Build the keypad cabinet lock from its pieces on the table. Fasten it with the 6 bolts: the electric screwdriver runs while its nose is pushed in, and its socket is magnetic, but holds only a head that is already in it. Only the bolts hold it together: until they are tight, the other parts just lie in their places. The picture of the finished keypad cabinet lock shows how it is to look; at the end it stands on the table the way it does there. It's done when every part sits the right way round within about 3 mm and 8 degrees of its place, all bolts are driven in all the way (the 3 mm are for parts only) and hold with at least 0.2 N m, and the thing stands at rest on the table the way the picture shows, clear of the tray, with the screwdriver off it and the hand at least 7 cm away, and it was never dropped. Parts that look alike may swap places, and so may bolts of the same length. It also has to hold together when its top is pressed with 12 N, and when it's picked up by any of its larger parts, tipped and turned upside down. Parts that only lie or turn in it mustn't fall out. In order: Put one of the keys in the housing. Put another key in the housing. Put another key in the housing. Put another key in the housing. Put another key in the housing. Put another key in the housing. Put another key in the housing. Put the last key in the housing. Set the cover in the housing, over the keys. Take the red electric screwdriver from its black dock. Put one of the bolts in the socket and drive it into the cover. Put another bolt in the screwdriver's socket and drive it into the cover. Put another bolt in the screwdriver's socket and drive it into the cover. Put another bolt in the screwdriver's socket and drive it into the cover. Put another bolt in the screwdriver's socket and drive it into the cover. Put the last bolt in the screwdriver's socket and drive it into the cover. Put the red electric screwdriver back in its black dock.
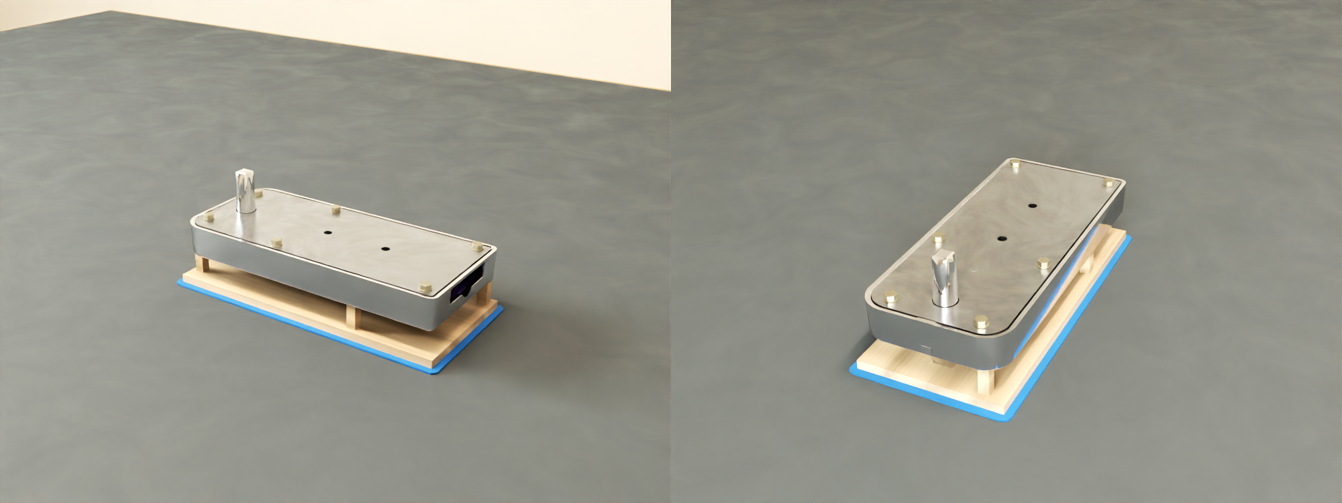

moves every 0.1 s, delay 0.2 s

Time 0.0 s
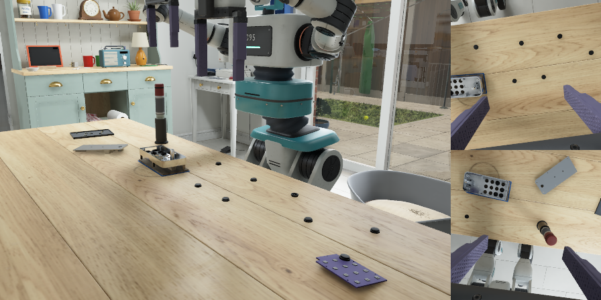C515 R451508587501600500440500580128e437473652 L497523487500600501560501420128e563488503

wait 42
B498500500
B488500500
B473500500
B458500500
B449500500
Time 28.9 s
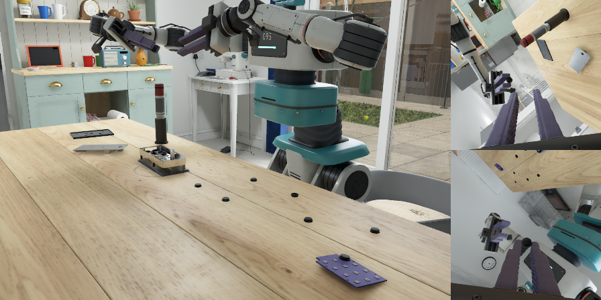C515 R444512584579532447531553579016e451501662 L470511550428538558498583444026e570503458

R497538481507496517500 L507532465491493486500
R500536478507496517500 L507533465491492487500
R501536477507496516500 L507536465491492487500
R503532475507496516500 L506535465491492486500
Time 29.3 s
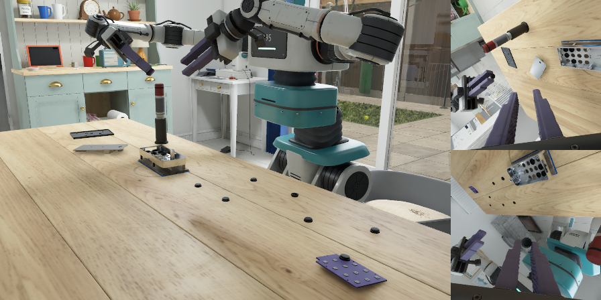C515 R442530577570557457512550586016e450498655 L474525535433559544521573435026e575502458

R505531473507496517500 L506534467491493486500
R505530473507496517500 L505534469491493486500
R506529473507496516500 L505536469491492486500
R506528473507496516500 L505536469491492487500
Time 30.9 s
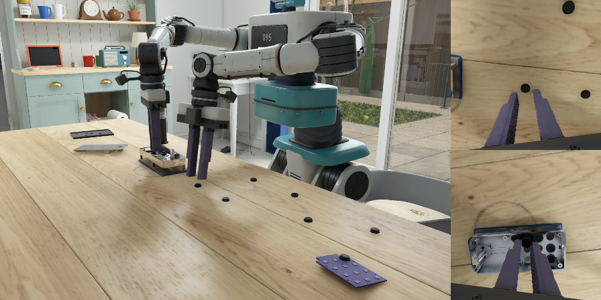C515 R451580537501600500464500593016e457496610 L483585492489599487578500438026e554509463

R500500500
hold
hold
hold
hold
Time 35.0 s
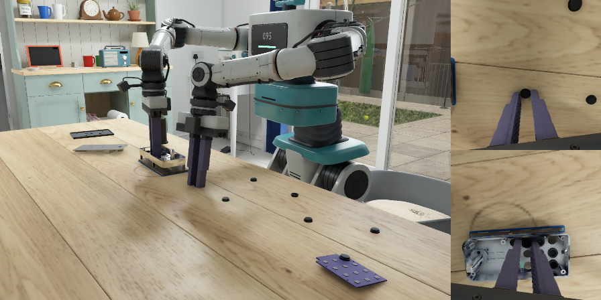C515 R450583537499600500465500594016e457497609 L483589492489598486579500438018e553510463

hold
L500501500500500500504
hold
hold
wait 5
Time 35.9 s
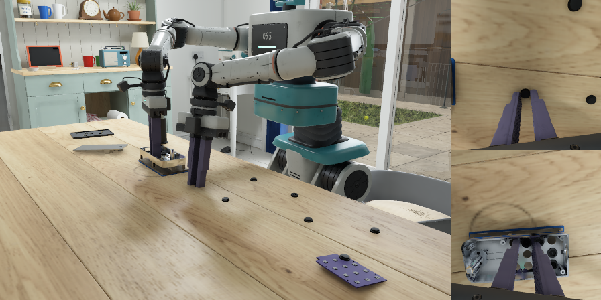C515 R450583537499600500465500594021e457497609 L483589492489598486579500438017e553510463

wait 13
R500496500 L500496500502499499500
R500487500 L501487501505497498500
R501480498498500498500 L501480502508494497500
R505478495493501495500 L502478503511491496500
R508480491490502492503 L502479504513489495500
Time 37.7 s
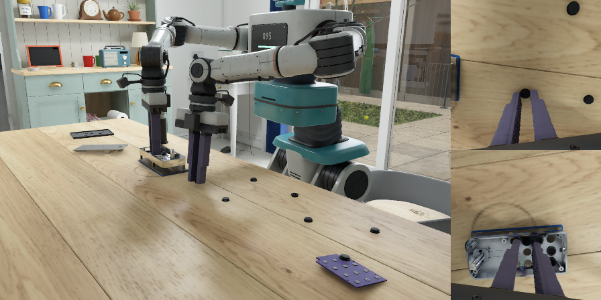C515 R450578537500600499465501594021e457494610 L483584492493599493582502442017e554508463

R509481488489503491500 L503479505514489494500
R511482486489503491500 L503479506514489494500
R512482486489503491500 L504478506514489495500
R513483485489503490500 L504478506514490495500
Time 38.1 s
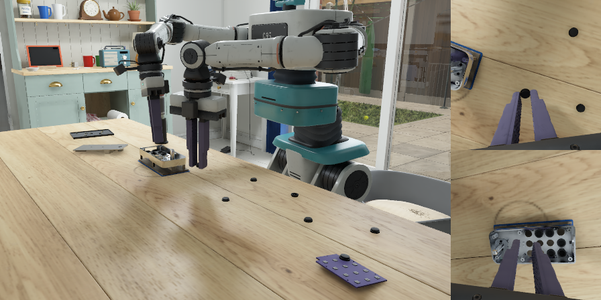C515 R454570532512598483470520593021e454494618 L484575494500599513590506458017e555506462

R513483485489503490500 L504478507514490495500
R513483485488503491500 L504479507513489494500
R513483486488503491500 L503479507513489494500
R513483487489503491500 L503478507514489494500
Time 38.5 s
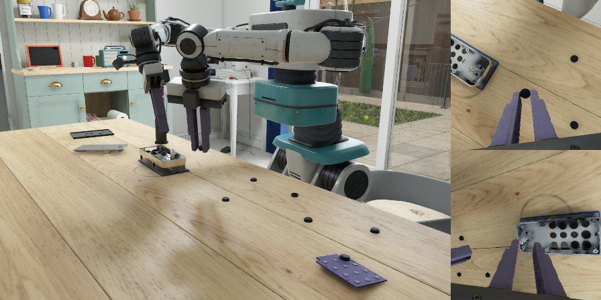C515 R460562525524591465479540589024e452497623 L486565497503594534597506475017e557506461

R513482487489503491500 L503478507514489495500
R514481487489503491500 L503478508514489495500
R514480488489502491500 L503478508514490494500
R514480489488503491500 L503477508514490494500
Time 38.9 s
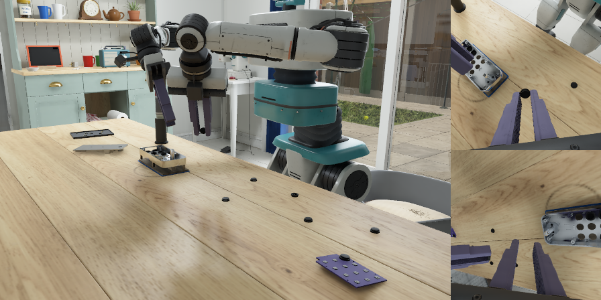C515 R466553519534579449490557582024e451500628 L487555501503584554600501493017e560506461

R513480490488503491500e498509513 L503477508514489495500
R513479493489503491500 L503477509514489495500
R512478495489503491500 L502478509514489495500
R511478498488502490500 L502478509514489495500
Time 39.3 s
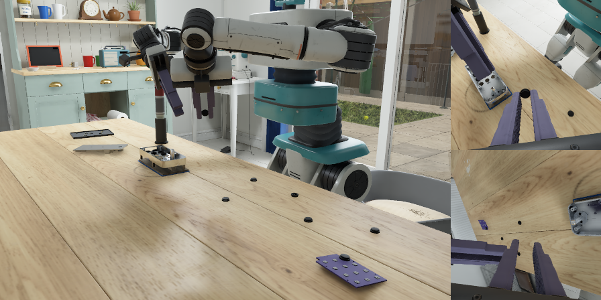C515 R472544515541564435502571571024e450504634 L488544504499571571599493508017e563506460

R510476500488502491500 L501477509514490495500
R509476503489503491500 L501477510514490494500
R508477506489503491500 L501477510514489494500
R507479509488503491500 L500477511514489495500
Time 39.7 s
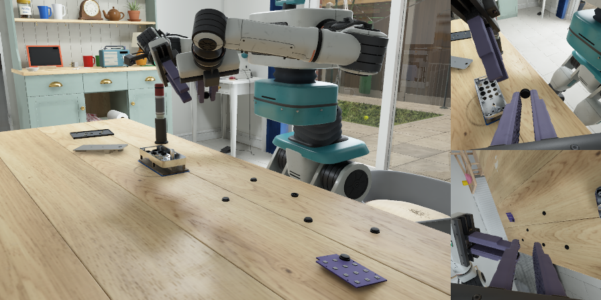C515 R476534515546546424515580557024e450511641 L489534509491554583596482522017e569508459

R505480511488502491500 L500478511514489495500
R503480513489502491500 L498478512514489495500e517499498
R502481515489502490500e506519523 L497479513514489495500
R502481516489503490500 L496481514514489495500
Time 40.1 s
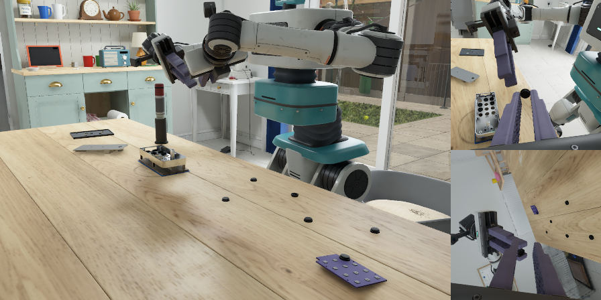C515 R479524520547525416529586542024e451519651 L489524513480537591589468533017e576508458

R501481516489503491500 L495484516514489495500
R502485511490502492500 L493487517513491495500
R504491500492501494500 L491492516511492496500
R505496493495501497500 L493497511507494498500
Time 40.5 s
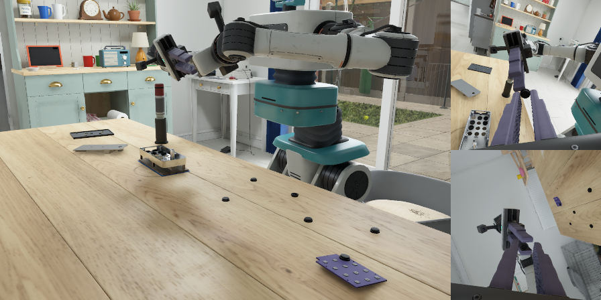C515 R479517527545505411542587526024e455528660 L486517521468520592580454538017e583509458

L497499505
hold
hold
hold
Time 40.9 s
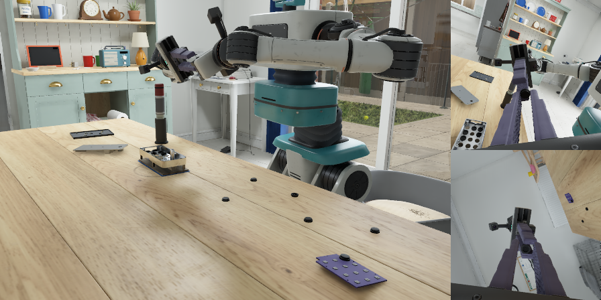C515 R480515525545500411545587522024e456531659 L484516524463515592577450539017e584510458

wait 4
R500499500
hold
R500500500
hold
hold
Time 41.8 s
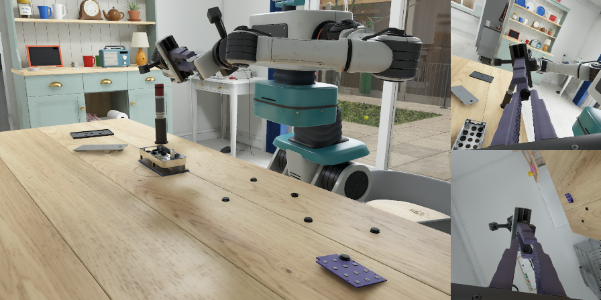C515 R480515525545500411545586522024e456531659 L484516524463515592577450539017e584510458

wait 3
R502500497
R504501493
R504501492
R503501494
hold
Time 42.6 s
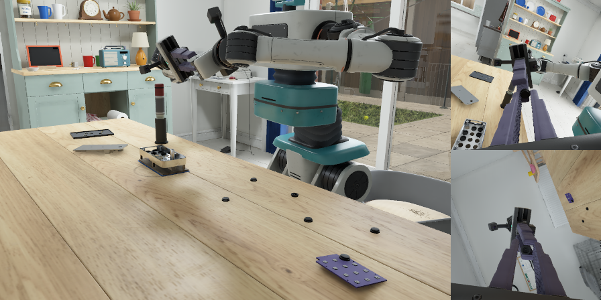C515 R481516523545500411545586522024e455531656 L484516524463515592577450539017e584510458

hold
R501499500500500500489 L500500500
hold
hold
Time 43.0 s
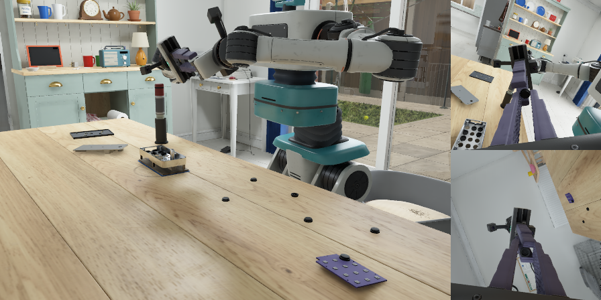C515 R482516522545500411545586522025e455531656 L484516523463515592578450539017e584510458

hold
R500500500500500500494
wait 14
L500500500500500499515
L500500500500500499509
hold
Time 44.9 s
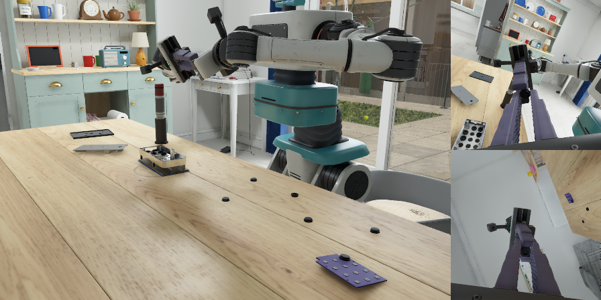C515 R482516522545500411545586523016e455530656 L484516523463515592577450539017e584510458

hold
hold
hold
R499501501 L501500499
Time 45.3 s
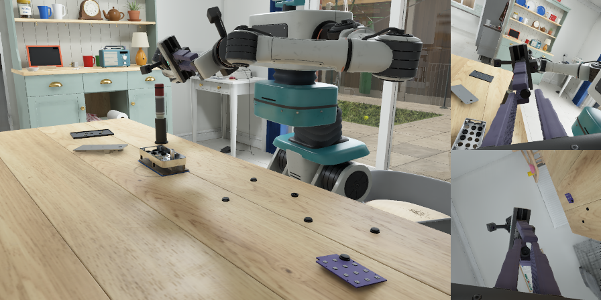C515 R482516522545500411545586523016e455530656 L484516523463515592577450539027e584510458

R494502510503499502500 L504500492498501500500
R489504520507498505500 L508502484494502500500
R486508526510497508500 L513509482490503500500
R485512528512496510500 L517516483487504499500
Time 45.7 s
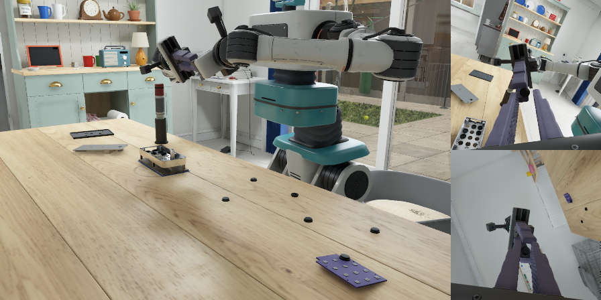C515 R480516525545504411543587526016e455527660 L485516521464517592578451540026e585509458

R484513527514496511500 L518521486486504499500
R483514526514496511500 L517524490486505499500
R483516526514496511500e499476509 L517526492486505499500
R483517526514496510500 L516526493486505499500
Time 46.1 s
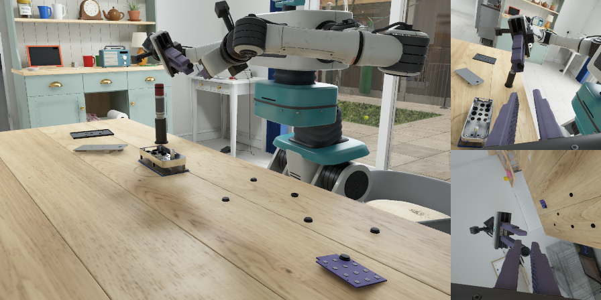C515 R473521537548527416527586544016e454517666 L493524514470535588579458544026e588507458

R482519526514496511500 L516527494485505500500
R482521524514496511500 L515528495485504500500
R481523522514497511500 L515528496486504499500
R482526519514497511500 L514528496486505499500
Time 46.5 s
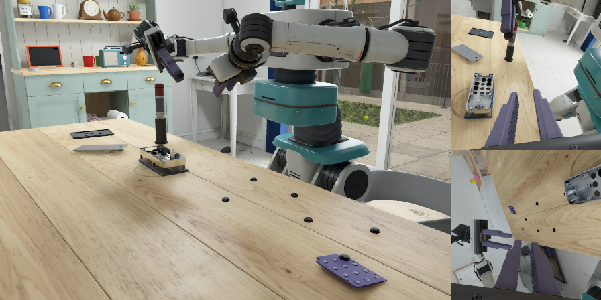C515 R465529549546551428510578562016e454509668 L500536511476554580582468546026e591506458

R483529514514496511500 L514528496485505499500
R485531509514496511500 L514528496485504499500
R489533502514496511500 L513528496486504499500
R492533495513497511500e493491474 L512528497486504499500
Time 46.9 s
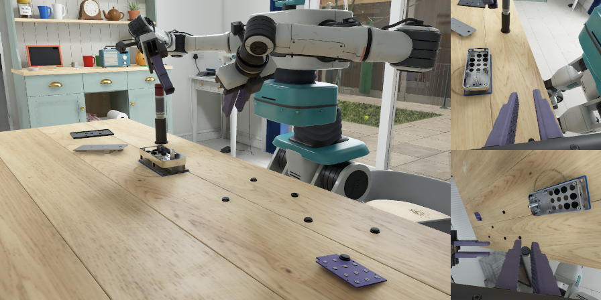C515 R458541556539572443495564577016e452506664 L506548510482571568585477547026e594506459

R495532489513497511500 L511528497486504499500e500498500
R498529487513497512500 L511527497486505499500
R500528485514496512500 L511527497486505499500
R501527483514496511500 L511529497486504499500
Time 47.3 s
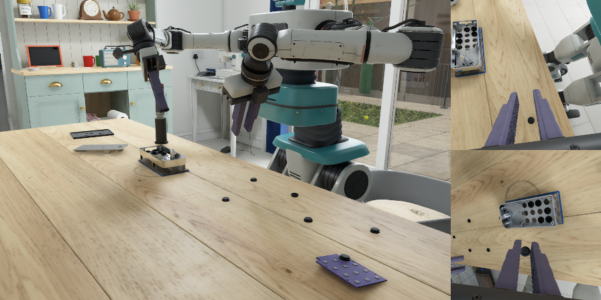C515 R455556553529588461481545587016e449502651 L512561509487584552588485545026e594506459

R502525482513497511500 L509529497486504499500
R503524483512497511500 L508528497485504499500
R502526486513496511500 L507527496486504499500
R502526488513497511500 L506526496487504500500
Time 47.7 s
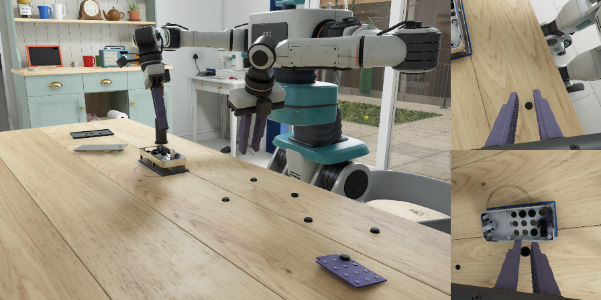C515 R455568546514597482470521593016e450500630 L516574507492594533591493542026e591507458

R501523492509498508500 L503521498491503500500
R500518497504498505500 L501515499495502500500
R499510500501499502500 L500508500
R501503500 L500502500499500500500
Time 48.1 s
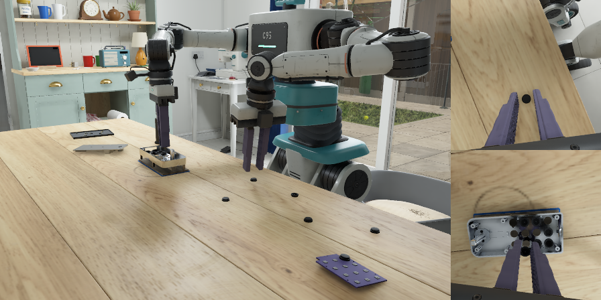C515 R456579542501600499464501593016e454501616 L518584506494598518593499537026e588510458

hold
R500500500
hold
hold
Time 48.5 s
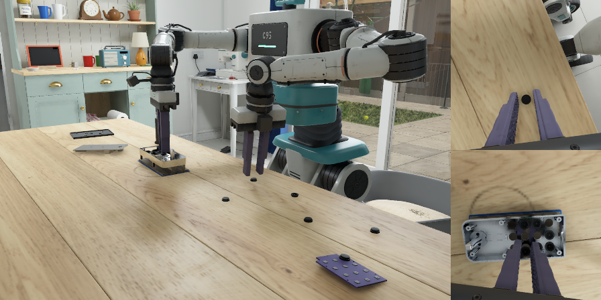C515 R456580542500600500464500593016e454501616 L518586506494599516593500537026e587510458

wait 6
R500501500
R500504500 L500504500
R500507500 L500508500
R499507500 L500509500e497499500
R499506500 L500508500
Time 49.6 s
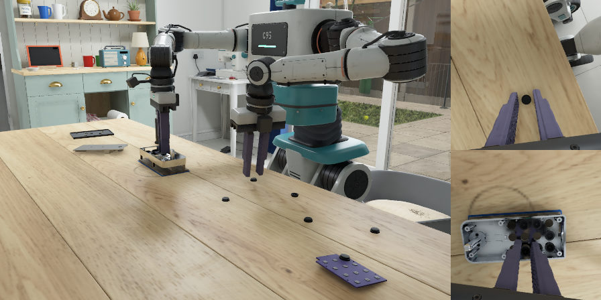C515 R456582542500600500464500593016e454502616 L518587506494599516593500537026e587511458

L499504500
R500501500
hold
L500501500500500500493
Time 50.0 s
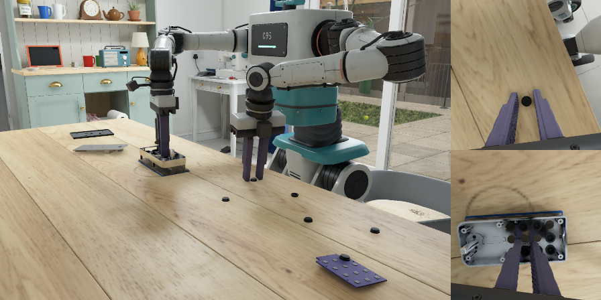C515 R456583542500600499464501593016e454503616 L518589506494599516593500537026e587510458

hold
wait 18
R501501500500500499500
R501500500500500498514 L500501500500500500494
R500500500500500499506
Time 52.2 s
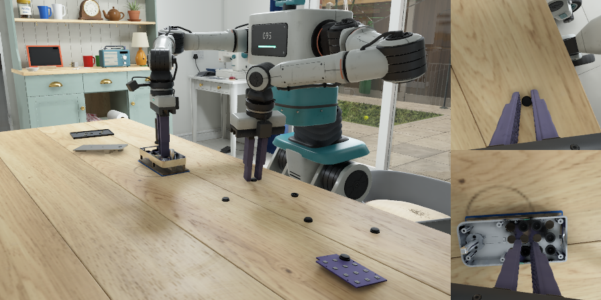C515 R456583542500600499464501593016e454503616 L518589506494599516593500537019e587510458

hold
hold
hold
L500501500500500500494
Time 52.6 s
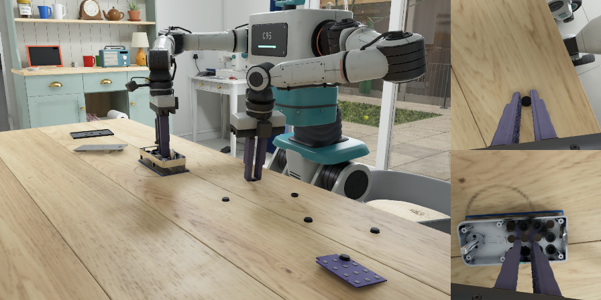C515 R456583542502600500464501593022e454503616 L518589506494599516593500537017e587510458

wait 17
R500497500 L500497501501500500500
R501487499499500499500 L499487502505499500500
R502477499497501497505 L498477502509497501500
R503474498492503493500 L497472503513496502500
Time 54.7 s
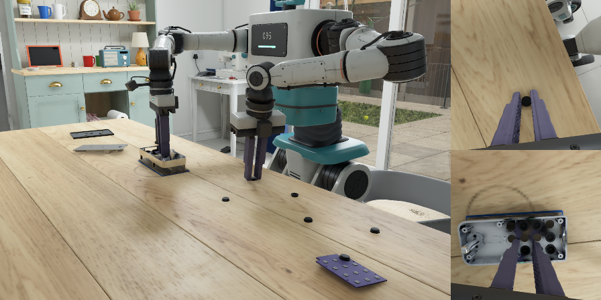C515 R456581541502600499464502593022e454502616 L518587506494598519593499538017e588510458

R505475497488504490500 L495470504516495503500
R507475497487504489500 L493470504517495503500
R508474497486503489500 L492470503517495503500
R508474497486503489500 L491470503518495503500
